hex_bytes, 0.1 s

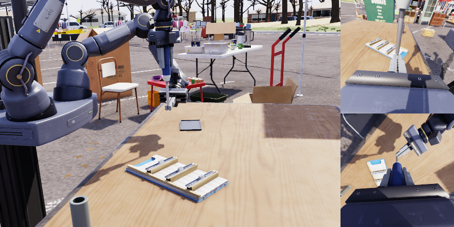R -21 150 1218, 2 100 -1, 75 -1 66, 30. L -19 316 1231, -22 25 -94, -98 0 22, 2. Base. Camera 1231, -1 27 96, 100 4 0

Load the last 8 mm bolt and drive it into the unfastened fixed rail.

7FB80E8037F880667CFFC800800800800800800F96800800800
